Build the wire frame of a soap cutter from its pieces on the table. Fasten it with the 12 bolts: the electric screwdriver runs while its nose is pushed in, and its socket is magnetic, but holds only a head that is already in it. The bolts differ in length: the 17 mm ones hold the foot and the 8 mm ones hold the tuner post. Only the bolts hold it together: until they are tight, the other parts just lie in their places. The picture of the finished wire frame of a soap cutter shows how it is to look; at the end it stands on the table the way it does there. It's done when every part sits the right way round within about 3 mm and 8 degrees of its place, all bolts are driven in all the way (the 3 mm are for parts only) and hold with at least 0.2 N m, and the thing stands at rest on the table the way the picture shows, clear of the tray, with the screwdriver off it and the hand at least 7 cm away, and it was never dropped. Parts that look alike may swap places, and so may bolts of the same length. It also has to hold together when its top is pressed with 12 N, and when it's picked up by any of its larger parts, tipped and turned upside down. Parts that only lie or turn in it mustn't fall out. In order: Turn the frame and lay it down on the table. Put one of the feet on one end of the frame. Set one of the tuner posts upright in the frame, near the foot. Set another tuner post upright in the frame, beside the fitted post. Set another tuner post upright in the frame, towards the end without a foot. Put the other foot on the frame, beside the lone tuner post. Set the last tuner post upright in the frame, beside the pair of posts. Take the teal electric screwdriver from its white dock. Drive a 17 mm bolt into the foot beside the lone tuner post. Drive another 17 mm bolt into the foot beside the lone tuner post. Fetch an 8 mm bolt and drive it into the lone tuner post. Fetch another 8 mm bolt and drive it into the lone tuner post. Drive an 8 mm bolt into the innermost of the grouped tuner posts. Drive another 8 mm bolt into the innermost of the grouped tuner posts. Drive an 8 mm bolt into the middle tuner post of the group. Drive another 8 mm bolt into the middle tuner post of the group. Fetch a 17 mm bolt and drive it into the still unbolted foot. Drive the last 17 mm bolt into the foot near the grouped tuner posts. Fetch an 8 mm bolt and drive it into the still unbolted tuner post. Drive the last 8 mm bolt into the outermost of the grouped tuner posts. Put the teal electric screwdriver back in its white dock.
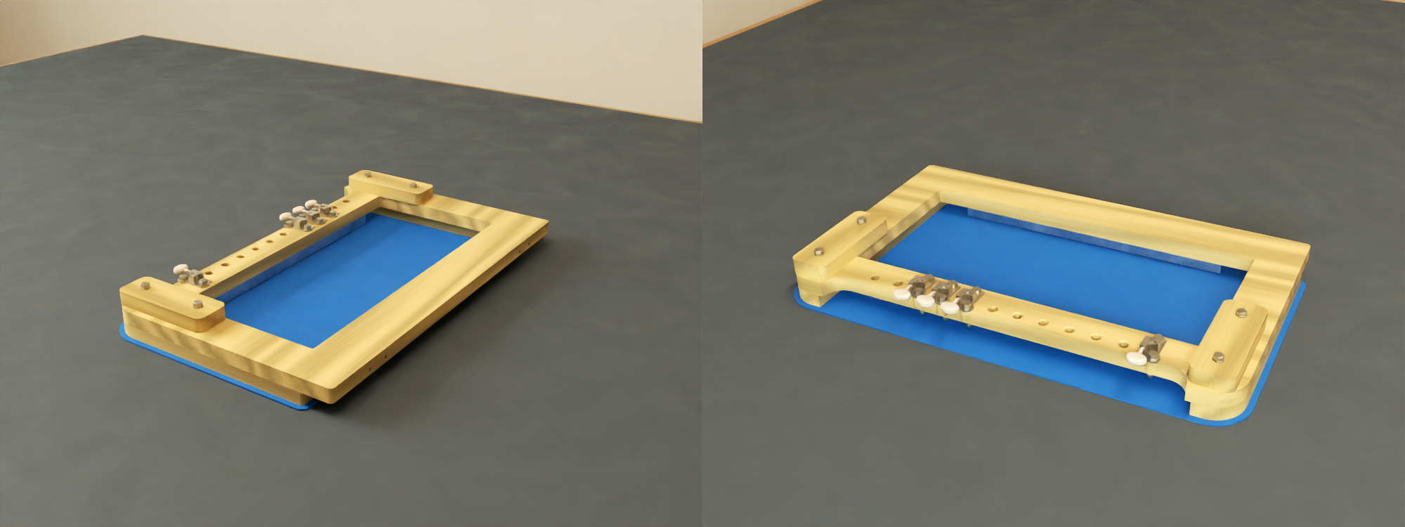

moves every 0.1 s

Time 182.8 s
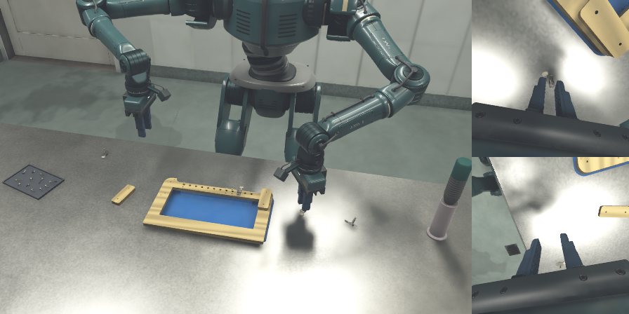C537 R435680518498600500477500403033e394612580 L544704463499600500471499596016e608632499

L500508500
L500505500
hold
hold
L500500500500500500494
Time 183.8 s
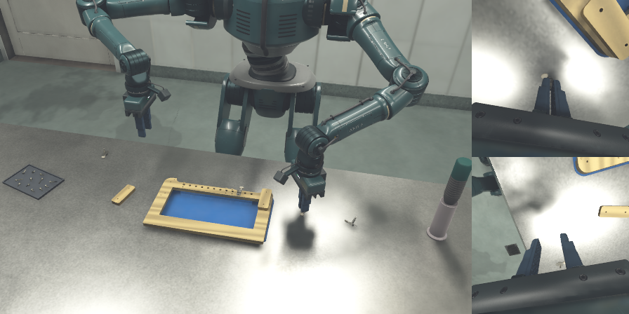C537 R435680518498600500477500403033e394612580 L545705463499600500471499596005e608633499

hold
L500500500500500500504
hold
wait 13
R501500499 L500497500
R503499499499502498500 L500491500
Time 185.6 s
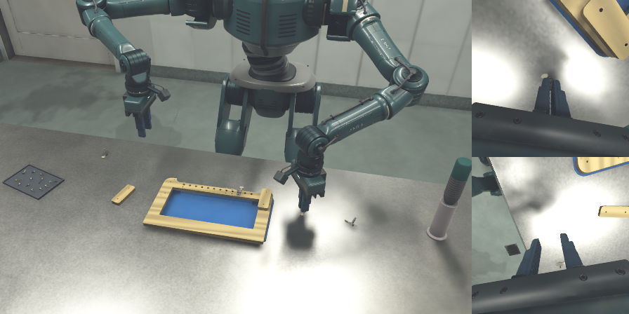C537 R435680518498600500477500403033e394612579 L545705463499600500471499596005e608633499

R506499498499505495500 L500480500
R511498497498508491500 L498466501500501502500
R516497495498512488500 L495461504501504505500
R521497494499515485500e500498503 L491467509503508510500
R524496493500517483500 L487476512503511515500
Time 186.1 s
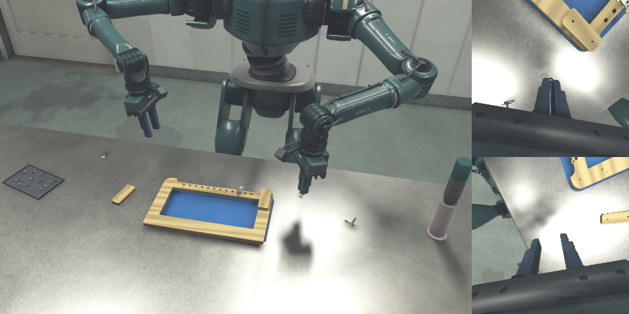C537 R442679516516599496460503409033e393612581 L542689465491600502477496597005e613627499

R525495493500518481500 L484485514503513518500
R524495493501517481500 L484492515502513519500
R524494493502517480500 L482492514501513520500
R524494493503516480500 L483492515500512520500
R524493493505516480500 L483492515499512520500
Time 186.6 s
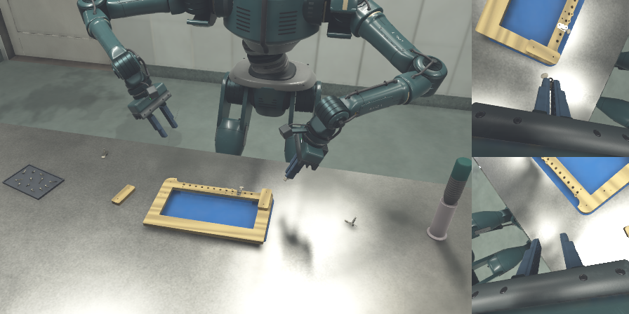C537 R454676512545589490439522424033e393614583 L534684471462592510501490600005e621629505

R524493493506515480500 L483492515499512520500
R524493493507514479500 L483492515498511520500
R524493492507514479500 L484491515497510521500
R523493493508513479500 L484490515496510521500
R523492493509512479500 L484490515495510521500
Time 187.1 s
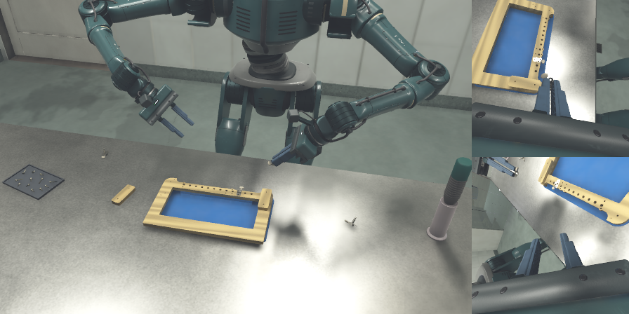C537 R468671508574565484437559450033e394617582 L524678480430570518526502596005e626636511

R523492493510510479500 L485491514495509521500
R523492493511509478500 L486491514494508521500
R522492493511509478500e503512492 L485490514493507522500e503518511
R522492494512508478500 L485489515493506522500
R521491493512506479500 L486489514493505521500
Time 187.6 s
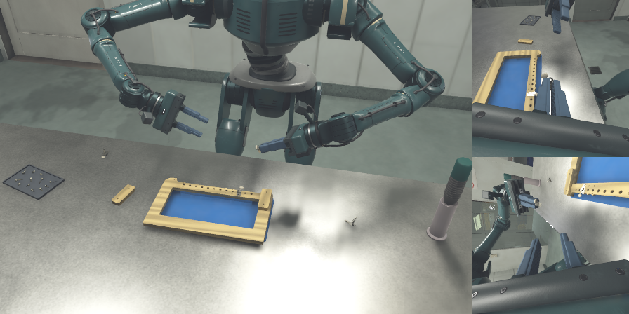C537 R480667504591535480461588475033e396624578 L516673488411540522534526590005e627646518

R522490493512505478500 L486489514492505521500
R521491494513504478500 L486490514492504522500
R522493494512502480500 L487490513492503521500
R527495492509501485500 L489490513493502519500
R529496492506501490500 L491492510494501516500
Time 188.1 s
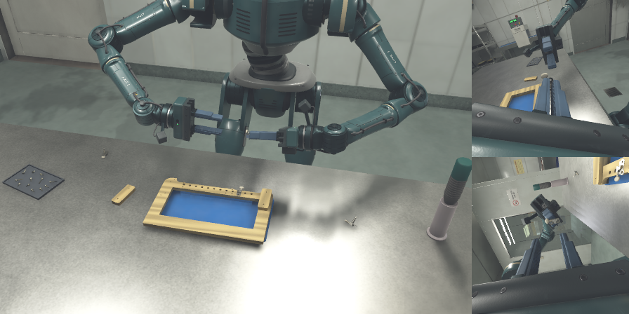C537 R492663500598505479494600498033e401636572 L509667495403507525525550583005e622660527

R523498494503501495500 L494495507496500511500
R515500497 L496497504498500506500
R507500499 L498498502499500503500
hold
R500500500
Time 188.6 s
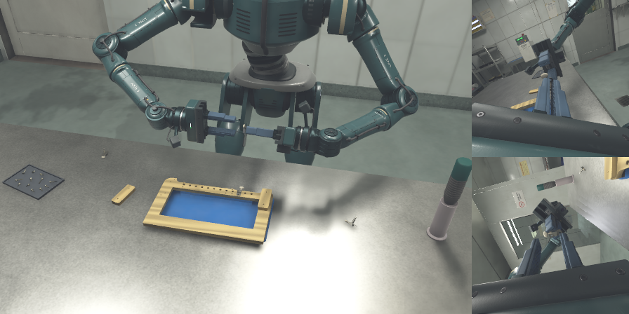C537 R499663498598501478499600501033e404639569 L507665497403497525519557580005e619664531

hold
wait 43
R501500500
R504500499501500500500
R508500498
R510500497502500500500
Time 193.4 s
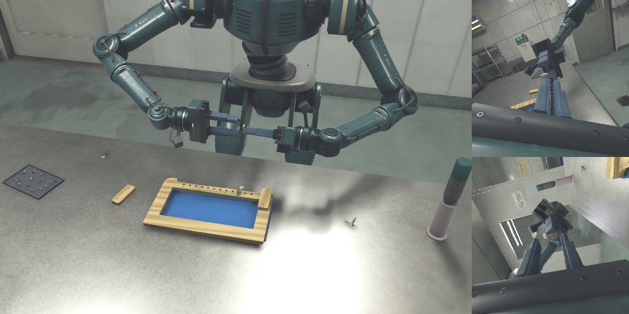C537 R501662497598501478499600502033e404640568 L507665497403497525519556580005e619664531

R511501497
R509501498502500500500
R508500498
R506500498
R504500498
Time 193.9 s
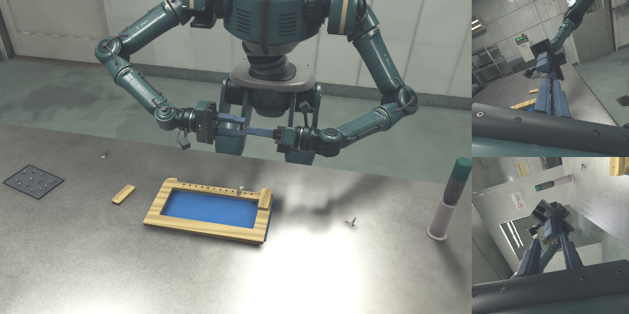C537 R506663496598502479499600504033e406641565 L507665497403497525519556580005e619664531

R501500499
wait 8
R501500500
R502500499500500500493
hold
hold
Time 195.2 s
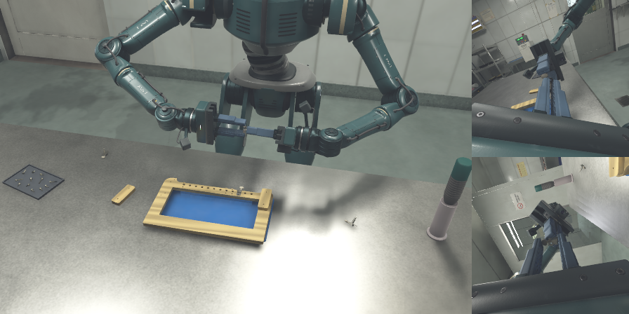C537 R506663496598502479499600504026e406641564 L507665497403497525519556580005e620664531

R501500500500500500493
hold
hold
hold
R501500500500500500493
R501500500500500500504
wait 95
L499500500500500500514
L499500500500500500511
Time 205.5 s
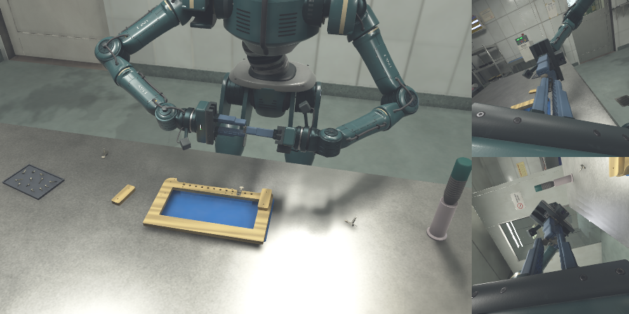C537 R506663496598502479498600504024e406641564 L507665497403497525519556580013e620664531

R501500500 L500500500
hold
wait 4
R497500501 L504500499
R491500502 L510500498
R487500502498500502500 L521501494499500498500e514491501
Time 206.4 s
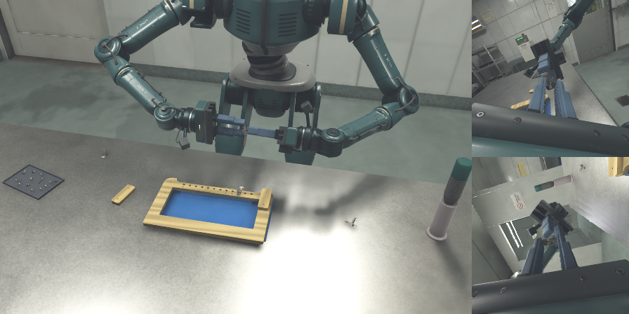C537 R505663496598503478498600504024e406640565 L509665497403497525519556580016e621664532

R486502501496500506500 L532503490499500496500
R491505498493499511500 L534504486498500492500
R496509495490498517500 L527507484496500486500
R500510493488497520500 L520507483495500482500e515472484
R501510492487496522500 L519507484496500481500
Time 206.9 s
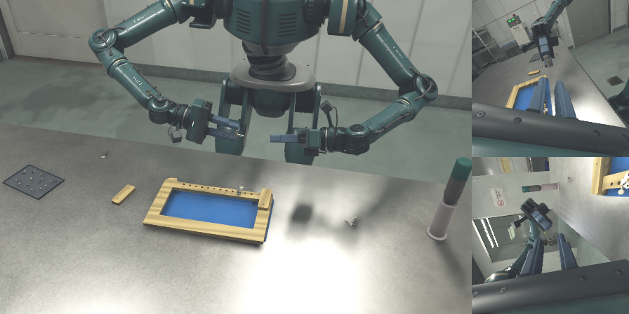C537 R501666495595522479475596489024e403633563 L524668490405518524530556577016e631653529

R502510492487494522500e501470478 L520507483496500482500
R501511492488493522500 L520508483495500482500
R500511492488493522500 L521508483495500482500
R499510492488491522500 L521508484495500481500
R499509492489490521500 L521508484495500481500
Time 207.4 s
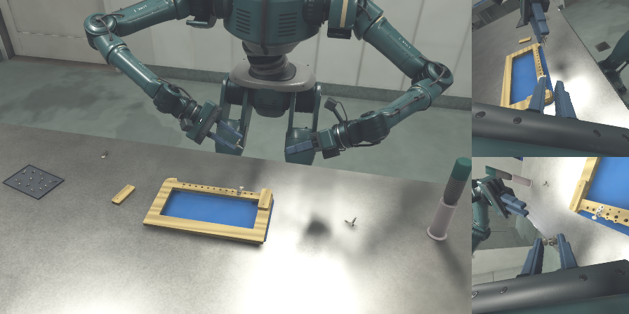C537 R502671491582554482444573462024e406617551 L535672481417551521548548573016e635641523

R499509492490489521500 L521507483496500482500
R499509492491488522500 L522506483496500482500
R499509492492487522500 L522506483495500482500
R498509492492486521500 L522506483495500481500
R498509492493485520500 L522506483495500481500
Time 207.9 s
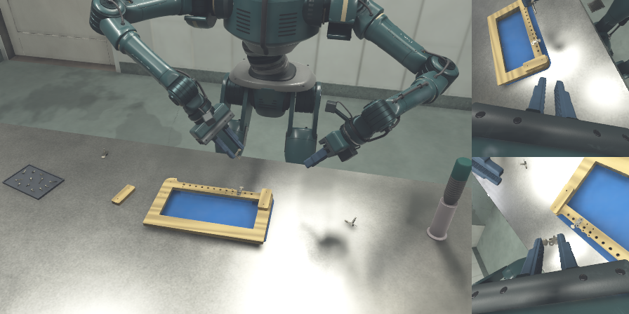C537 R502677487559580487433539436024e416601538 L547676472439578516563535570016e634635517

R498509492495485520500 L522505482495500482500
R498508492496484520500e531481479 L523505482495501482500e493489488
R498507493496483520500 L523505483496500481500
R498507493498482519500 L523505483496500481500
R498508493499482519500 L523504483495500482500
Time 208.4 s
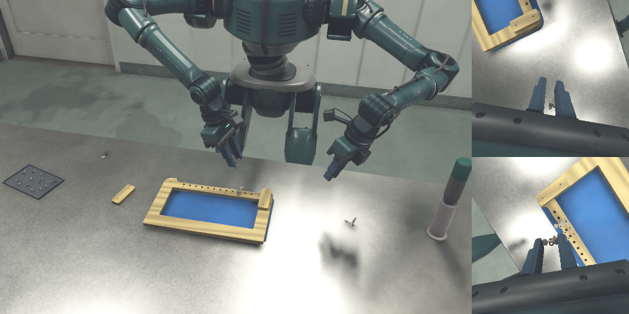C537 R501681483529595494448510415024e432592528 L560678463470595509572516567016e630630511

R498507492500482519500 L523504483495500482500
R498510493501483518500 L522508484495500483500
R498515494502484515500 L519514486496500485500
R498521496502488511500 L514518490497500489500
R499524498501494506500 L507517495498500494500
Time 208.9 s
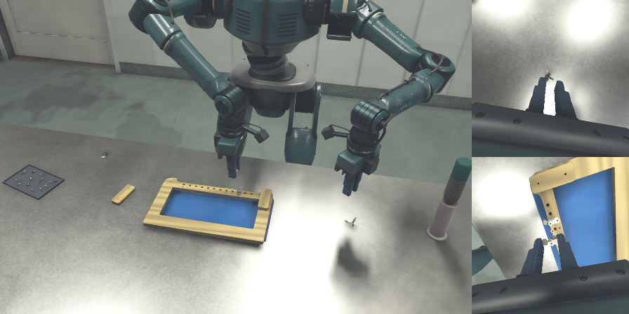C537 R500689480501600500474500403024e448595520 L570684455498600502575500567016e625629507

R500521499 L502513499
R500514500499499501500 L500506500
R500508500
R500504500500500500500
R500502500
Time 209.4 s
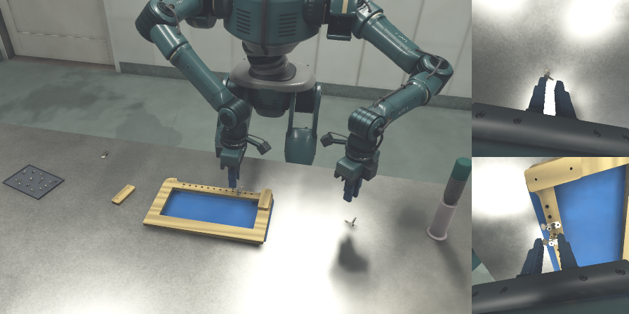C537 R500696480498600500476499403024e451599519 L571688454500600501575500567016e625630507

R500501500
hold
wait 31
R500501499
R500503499500499500500
R500504499
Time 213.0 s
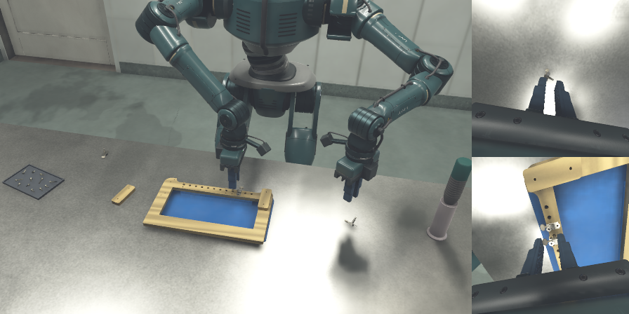C537 R500697480498600500477500403024e451600519 L571688454500600501575500567016e625630507

R500503500
R500503500
R500504500
R500504500
R500503500
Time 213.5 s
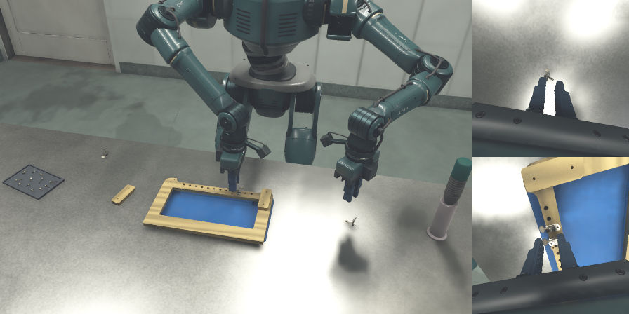C537 R500699479498600500477500403024e451601519 L571688454500600501575500567016e625630507

R500503500
R500503500
R500504501
hold
hold
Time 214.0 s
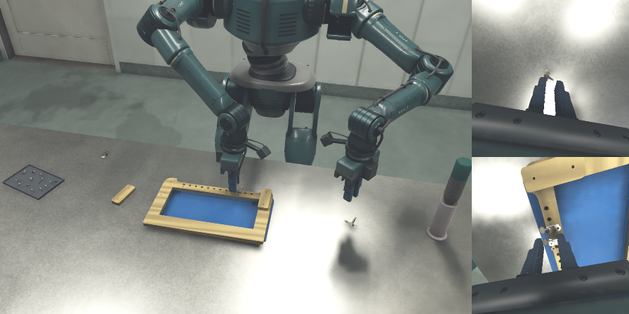C537 R500700479498600499477499403024e451602519 L571688455500600501575500567016e625630507

R500502500
R501500500
R501501500
R501503500
R501504499
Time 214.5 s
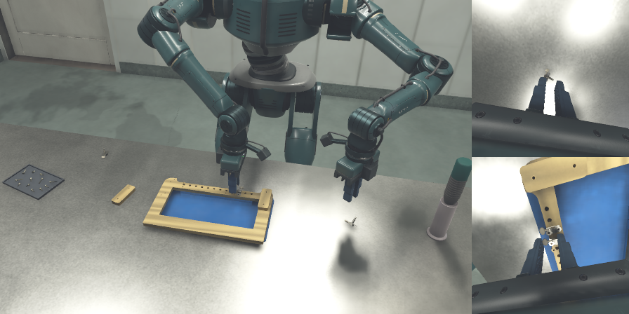C537 R500701480498600500477499403024e452603518 L571688454500600501575500567016e625630507

R500504499
R500503500
R500503500
R499502500
R500502500
hold
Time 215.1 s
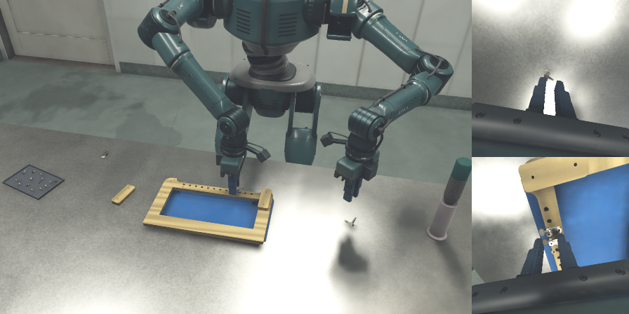C537 R500702480499600500477499403024e452604518 L571688455500600501575500567016e625630507

R500503500
R501503500
hold
R500503500
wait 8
Re474544509
Le500498499
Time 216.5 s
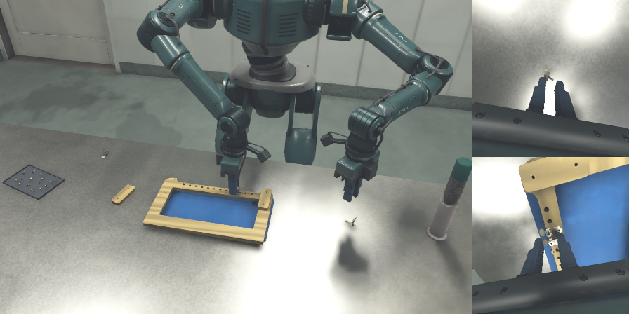C537 R500702480497600500477499403024e448610519 L571688455500600501575500567016e625631507

hold
R500503500500500499515
R500503500500500500509
hold
hold
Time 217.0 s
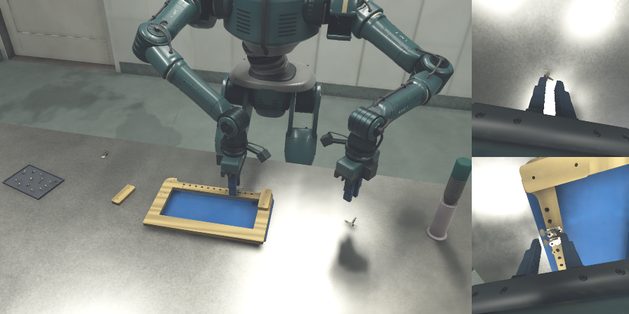C537 R500702480498600500477499403033e446613520 L571688455500600501575500567016e625629507

hold
hold
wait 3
R499497500
R500490500
R500483499
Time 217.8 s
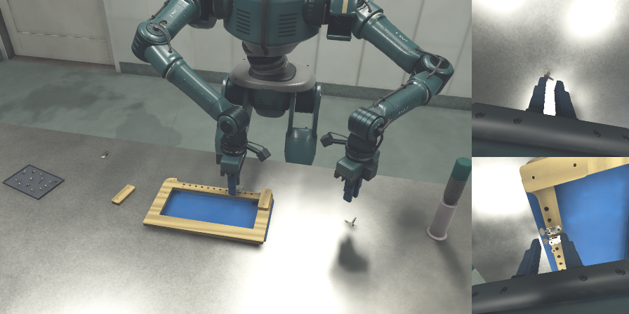C537 R500700480498600500477499403033e445612520 L571688454500600501575500567016e625629507

R500481500
R500486500
hold
hold
hold
hold
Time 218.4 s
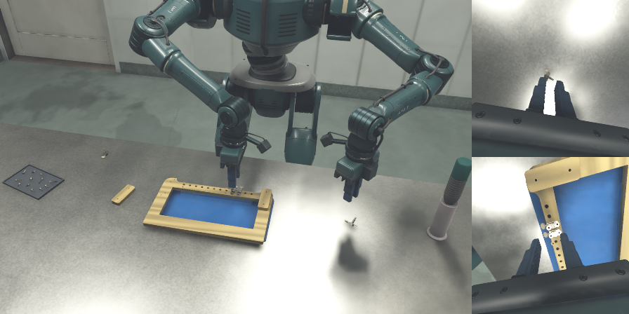C537 R500695479498600500477499403033e444609521 L571688454500600501575500567016e625629507

hold
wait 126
L500501500500498500500
L501501500500494500500
L501502499500490500500
L502503499500485500500
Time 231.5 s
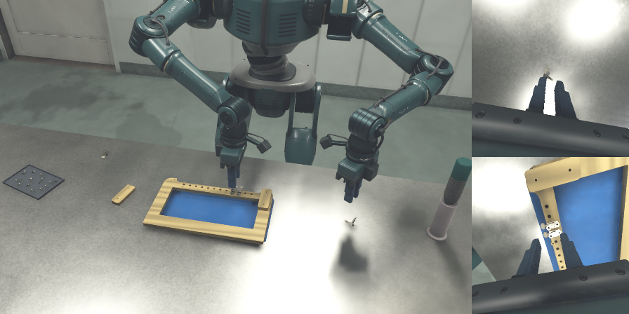C537 R500695479498600500477499403033e444609521 L571688454500600501567500574016e625630507

L502505499500479500500
L503506499500475500500
L503506499500472500500
L503506498500469500500
L503507498500468500500
